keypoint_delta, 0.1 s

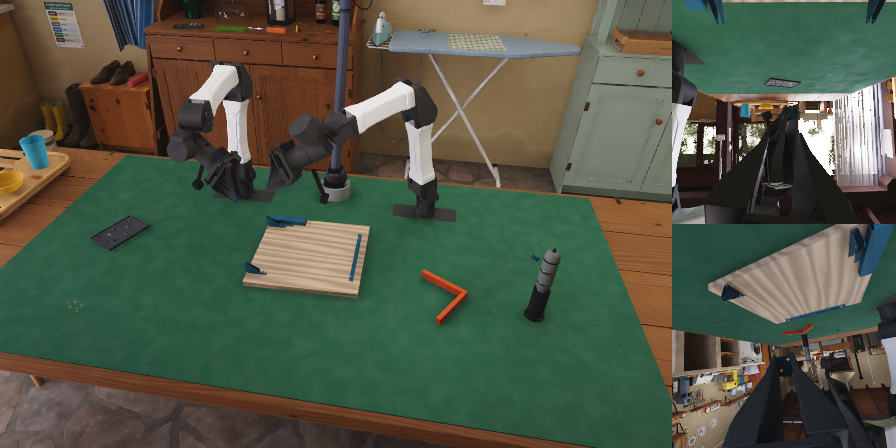R -269 744 1169, 73 58 -35, 42 3 91, 15. L -170 710 1165, -86 49 12, -24 -19 -95, 29. Camera 916, 0 58 82, 100 0 0

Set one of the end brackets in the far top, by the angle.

R523499493523486520510492515 L500500500500500504498498495
